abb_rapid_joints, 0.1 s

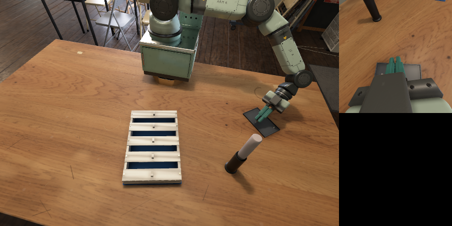R joints -96 85 -37 57 -3 69 123, 244 468 48, 58 -47 -67, -64 -77 0, 6. Camera 777 154 651, -61 -11 -79, -22 97 4
MoveAbsJ [-95.7,85.3,-37.1,57.2,-2.5,68.6,123.2], vmax, fine, tool0;
g_MoveTo 6.0;

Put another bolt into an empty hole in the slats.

MoveAbsJ [-96.2,77.4,-36.3,73.6,-0.3,59.5,123.1], vmax, fine, tool0;
g_MoveTo 0.0;
